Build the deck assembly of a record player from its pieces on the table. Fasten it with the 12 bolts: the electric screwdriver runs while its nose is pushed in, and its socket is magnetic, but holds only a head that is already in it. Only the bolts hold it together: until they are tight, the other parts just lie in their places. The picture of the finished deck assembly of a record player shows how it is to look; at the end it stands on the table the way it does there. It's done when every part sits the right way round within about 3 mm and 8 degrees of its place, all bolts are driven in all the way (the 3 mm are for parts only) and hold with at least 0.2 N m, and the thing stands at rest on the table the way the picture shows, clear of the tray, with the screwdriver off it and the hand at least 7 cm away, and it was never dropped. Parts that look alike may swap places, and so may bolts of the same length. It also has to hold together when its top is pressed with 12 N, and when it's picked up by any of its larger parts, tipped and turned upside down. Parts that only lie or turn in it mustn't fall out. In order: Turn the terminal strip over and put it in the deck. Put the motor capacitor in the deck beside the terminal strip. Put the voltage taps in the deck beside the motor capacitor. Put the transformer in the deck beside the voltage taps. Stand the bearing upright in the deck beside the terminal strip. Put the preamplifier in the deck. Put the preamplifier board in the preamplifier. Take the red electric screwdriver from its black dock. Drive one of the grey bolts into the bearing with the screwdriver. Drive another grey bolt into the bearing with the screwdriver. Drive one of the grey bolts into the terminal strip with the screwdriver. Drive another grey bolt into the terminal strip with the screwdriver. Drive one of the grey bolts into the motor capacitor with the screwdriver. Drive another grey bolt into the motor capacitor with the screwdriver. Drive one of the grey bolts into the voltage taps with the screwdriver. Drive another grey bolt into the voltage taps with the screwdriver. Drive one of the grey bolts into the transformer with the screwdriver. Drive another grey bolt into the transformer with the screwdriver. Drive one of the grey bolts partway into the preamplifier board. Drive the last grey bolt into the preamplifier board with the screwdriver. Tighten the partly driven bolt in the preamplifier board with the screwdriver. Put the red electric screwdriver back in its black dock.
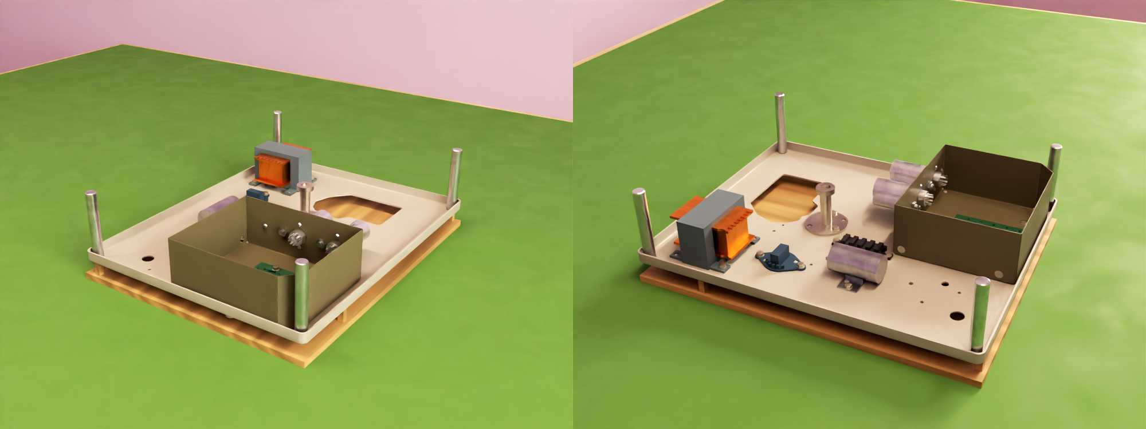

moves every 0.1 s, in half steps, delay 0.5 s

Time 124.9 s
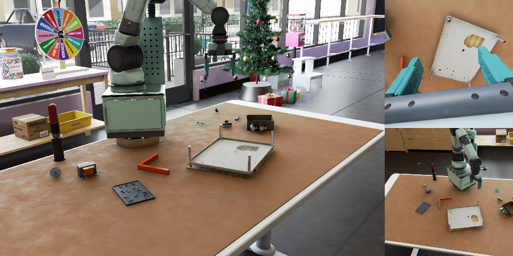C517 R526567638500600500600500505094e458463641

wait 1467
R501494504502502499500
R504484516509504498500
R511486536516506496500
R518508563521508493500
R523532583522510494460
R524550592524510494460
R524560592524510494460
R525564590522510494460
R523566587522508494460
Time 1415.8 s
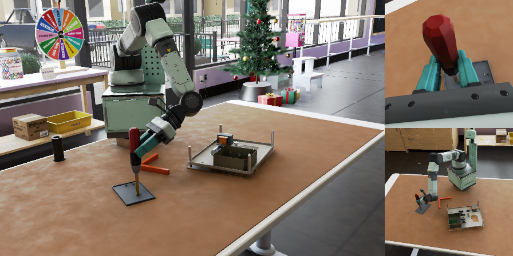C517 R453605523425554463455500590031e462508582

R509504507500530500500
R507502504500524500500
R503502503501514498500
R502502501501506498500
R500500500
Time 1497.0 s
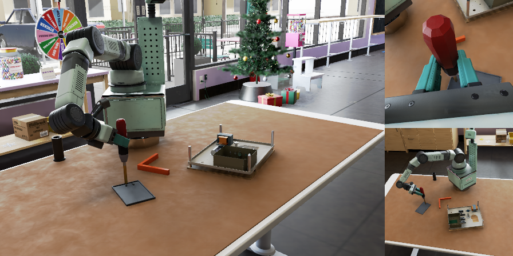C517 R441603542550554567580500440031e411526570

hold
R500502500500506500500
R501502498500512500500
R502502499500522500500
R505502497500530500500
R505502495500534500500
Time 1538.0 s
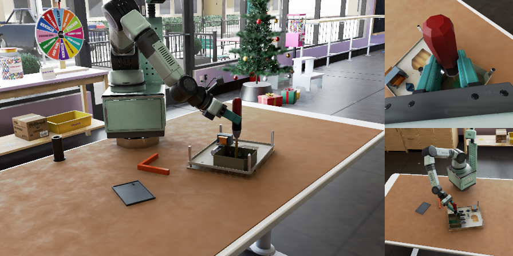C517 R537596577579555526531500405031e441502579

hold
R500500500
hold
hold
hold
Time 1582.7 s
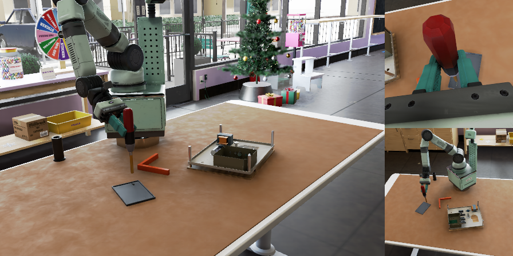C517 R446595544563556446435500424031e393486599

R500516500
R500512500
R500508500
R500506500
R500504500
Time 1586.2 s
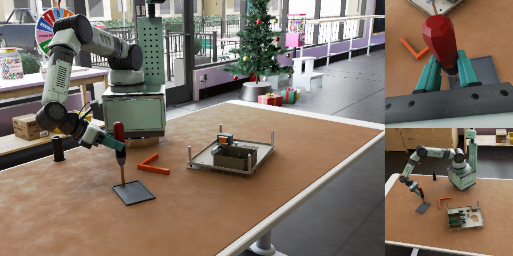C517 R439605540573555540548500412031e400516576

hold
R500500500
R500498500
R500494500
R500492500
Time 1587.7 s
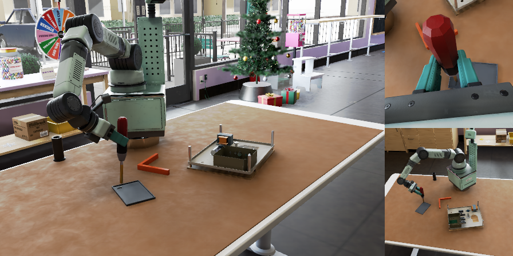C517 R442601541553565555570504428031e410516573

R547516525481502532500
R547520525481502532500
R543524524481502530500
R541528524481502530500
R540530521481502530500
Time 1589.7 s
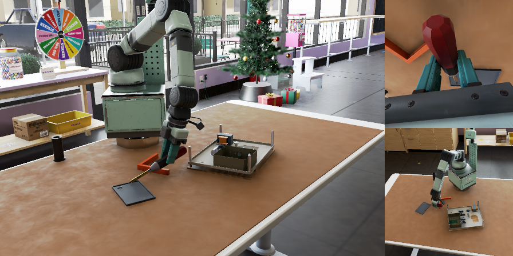C517 R474626559472596502553518417031e482501600

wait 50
R501498496500502500500
R504498487500510500500
R506500477500518500500
R508500471500520500500
R507500475500518500500
R504498487
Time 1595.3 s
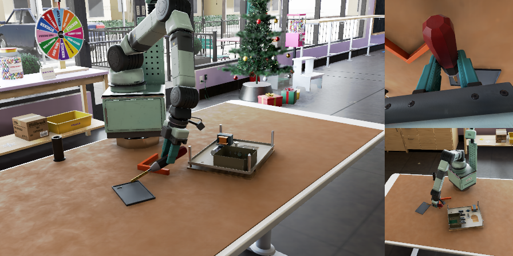C517 R474626559471596502553518417031e482501601

hold
hold
hold
hold
hold
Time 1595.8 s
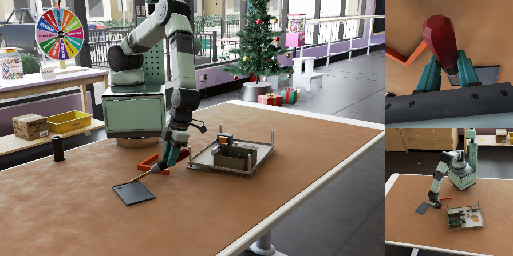C517 R476626554472596506541518411031e482505598

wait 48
R499498498
R497500497
R491502495
R487502494
R481504493
R481504493
R483504495
R489504495
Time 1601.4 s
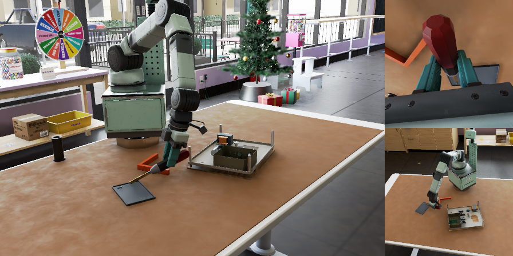C517 R476627553472596506541518410031e482505597

R489504495
R491502495
hold
R494498498
R494498498
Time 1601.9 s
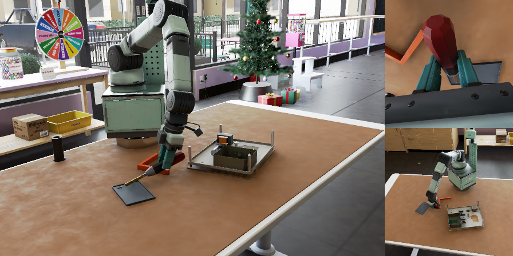C517 R472628551472596507541518410031e480506595

R492498498
R492498498
R493496496
R495496496
R497496497
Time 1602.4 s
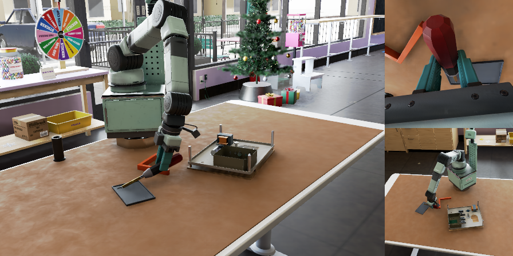C517 R469629551472596506541518410031e479507594

R494498498
hold
R498500499
R499500498
R499502498
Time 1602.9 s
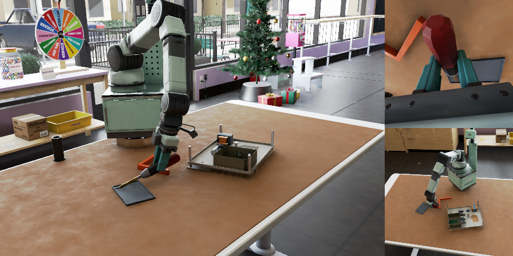C517 R468629550472596506541518410031e478506593

hold
R498500499
hold
hold
R496498499
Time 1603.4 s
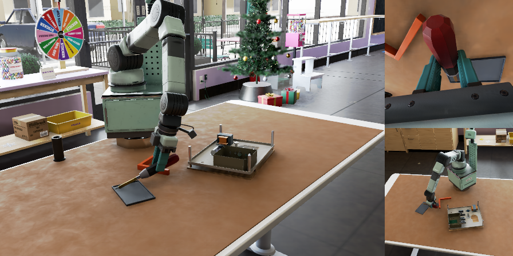C517 R467629550472596506540518410031e478506593

R496496499
hold
R498498499
R502496501
R505496504
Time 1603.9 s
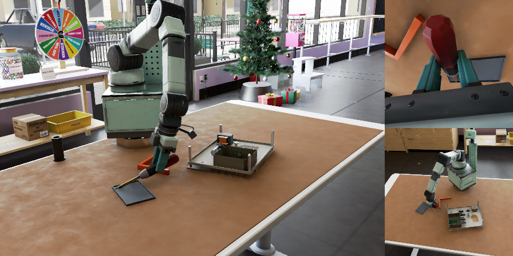C517 R467629549472596506540518410031e478507593

R513494506
R519492507
R523488508
R525488509
R523488508
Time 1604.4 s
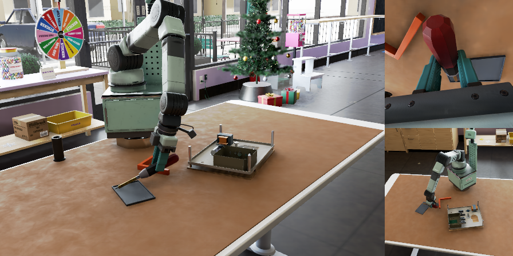C517 R467629549472596507540518410031e477506593

R519490507
R511494505
R504496501
hold
hold
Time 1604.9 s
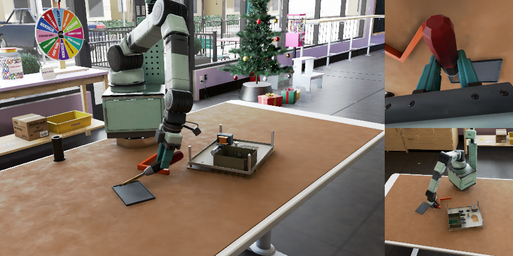C517 R471627551472596506541518410031e480505595

hold
hold
hold
hold
hold
hold
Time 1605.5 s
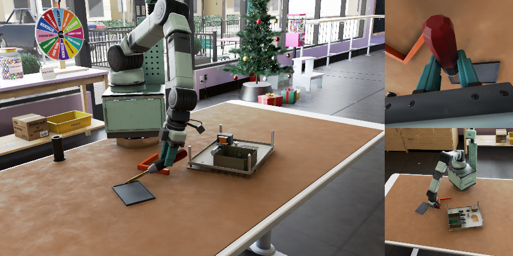C517 R474626552472596506541518410031e481504597

hold
hold
hold
hold
hold
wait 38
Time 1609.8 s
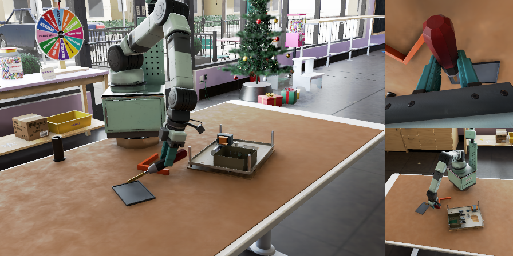C517 R474626552472596506541518410031e481504597

hold
hold
hold
hold
hold
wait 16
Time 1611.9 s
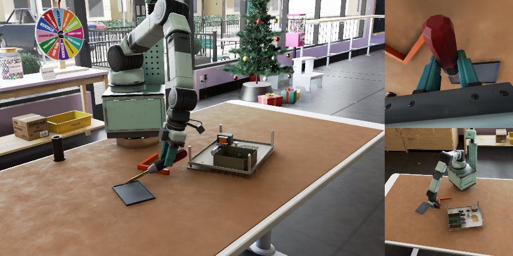C517 R474626552472596506541518410031e481504597

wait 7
R502488501501500498500
R508468502503500490500
R522442504507500483500
R542424512511500474500
R563418520515500469500
R573420522516500465500
R577426523515500467500
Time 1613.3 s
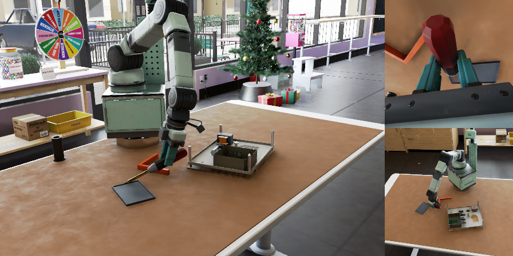C517 R474624552473596507541518410031e480504597

R577432521515498467500
R576440519513498466500
R574444518513500466500
R573448520513500468500
R573452520513500468500
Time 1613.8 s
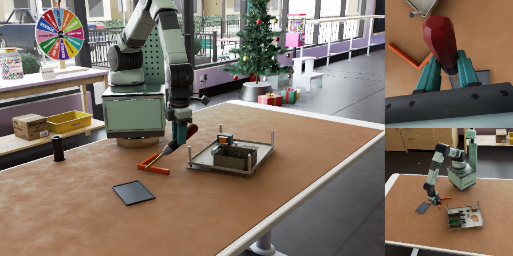C517 R488606556499598517545516412031e468491599

R573456520513500466500
R570462515513500466500
R567468514513500466500
R566472516513500466500
R563482513512500466500
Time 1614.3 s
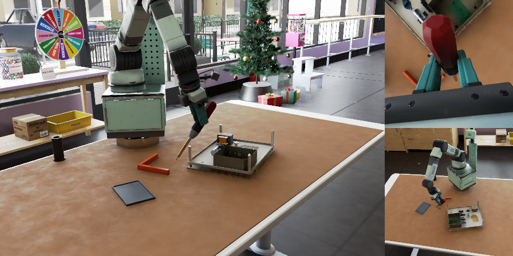C517 R507591562526592529550512414031e460485599

R561494511512500464500
R545510502514500464500
R522526494513502466500e468560441
R502540486509502475500
R490546485
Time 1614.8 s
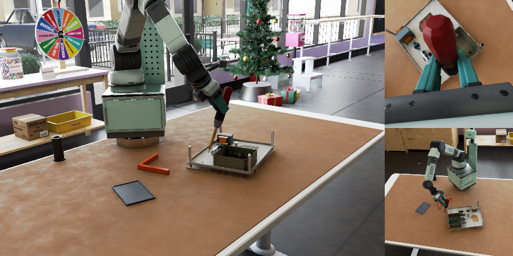C517 R525583566552576539553507416031e455487595

R487544486501500496500
R487538486
R491530489
hold
hold
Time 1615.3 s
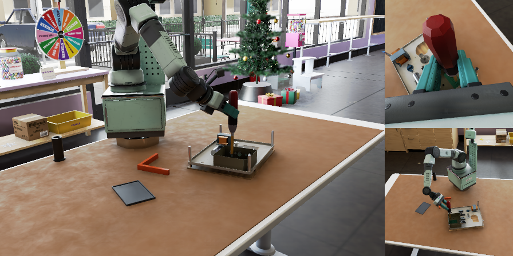C517 R532588565570556544554500416031e450499583

hold
hold
hold
R498498499502500499500
hold
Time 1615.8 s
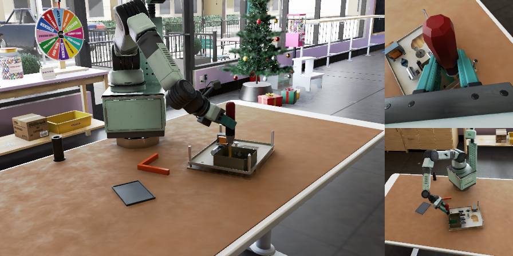C517 R530596563570556544554500416031e449506579

hold
hold
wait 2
R500500500
hold
hold
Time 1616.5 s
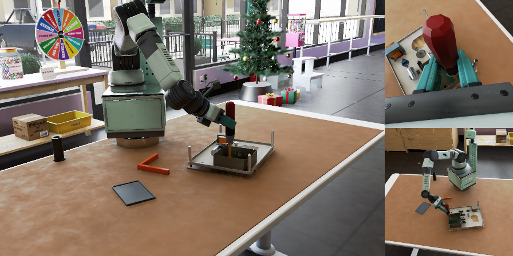C517 R530596563570555545554500416031e449506579

hold
hold
hold
hold
hold
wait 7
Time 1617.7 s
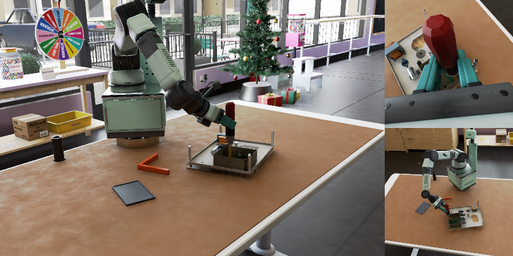C517 R530596563570555545554500416031e449506579

hold
hold
hold
hold
hold
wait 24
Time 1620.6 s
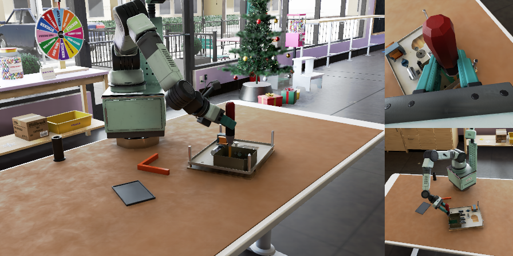C517 R530596563570555545554500416031e449506579

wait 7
R500500500
R500502500
R500506500
R500508500
R500510500
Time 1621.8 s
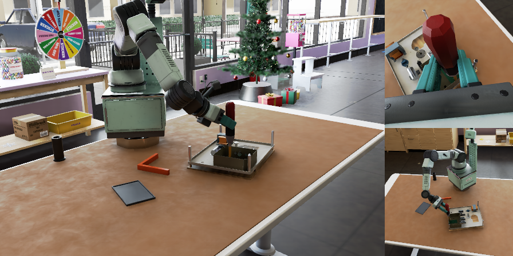C517 R530596563570555545554500416031e449506579

R500508500
R498506499
hold
hold
hold
hold
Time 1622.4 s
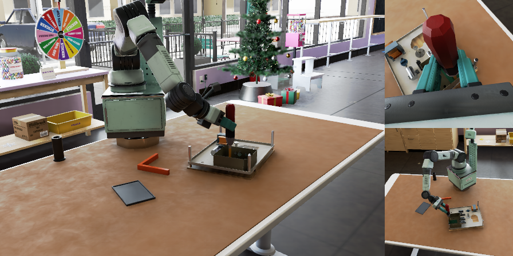C517 R530598563570555545554500416031e449508578

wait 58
R499502502
R501508502
R501510502
R500510500
R500510500
hold
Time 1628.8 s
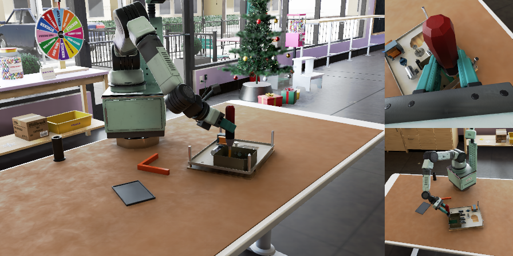C517 R530599563570555545554500416031e449508578

hold
hold
hold
hold
hold
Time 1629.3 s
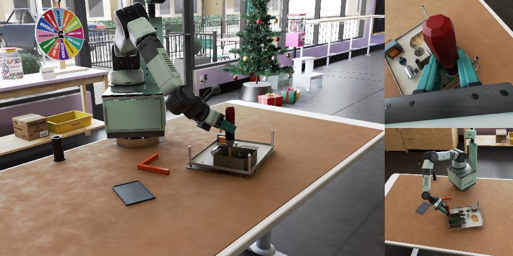C517 R530600563570555545554500416031e449509577

hold
hold
R501508502
hold
hold
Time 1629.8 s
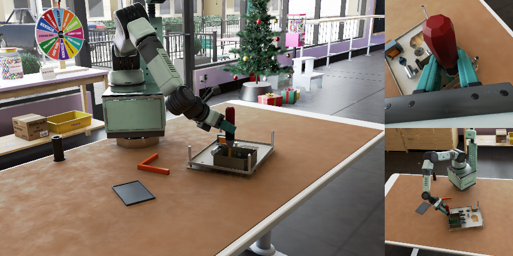C517 R530600563570555545554500416031e449509577

R500506500
hold
hold
hold
hold
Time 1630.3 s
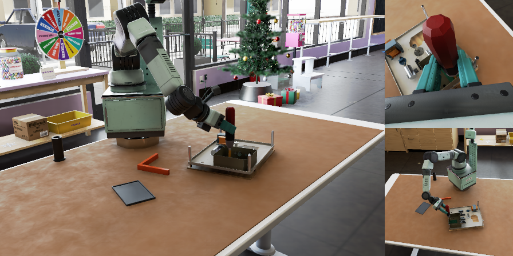C517 R530600563570555545554500416031e449509577

hold
hold
hold
R501508502
hold
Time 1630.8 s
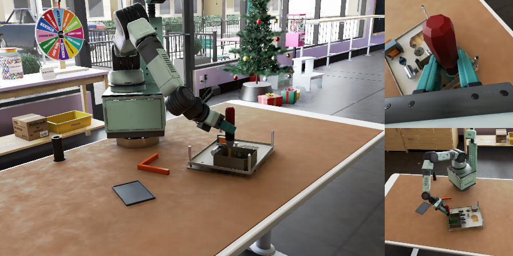C517 R530600563570555545554500416031e449509577

hold
hold
hold
hold
hold
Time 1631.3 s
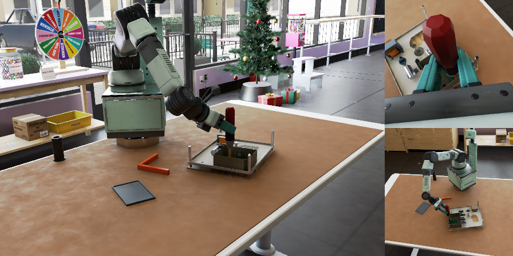C517 R530600563570555545554500416031e449509577

R499508502
hold
hold
hold
hold
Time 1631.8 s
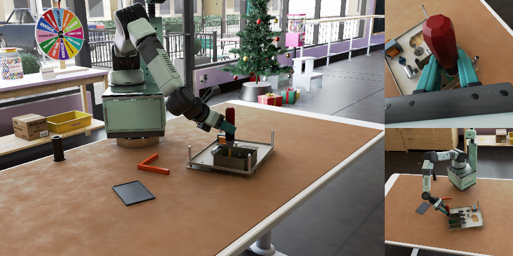C517 R530601563570555545554500416031e449509577

hold
hold
hold
hold
hold
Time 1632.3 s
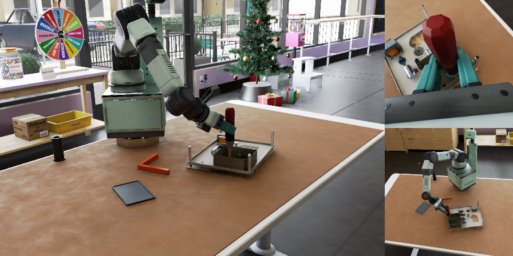C517 R530601563570555545554500416031e449510577

R500508500
hold
hold
hold
hold
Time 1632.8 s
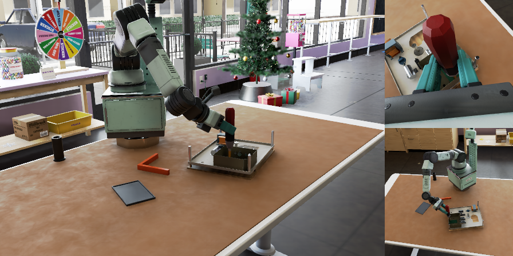C517 R530601563570555545554500416031e449510577

hold
hold
hold
R502508501
hold
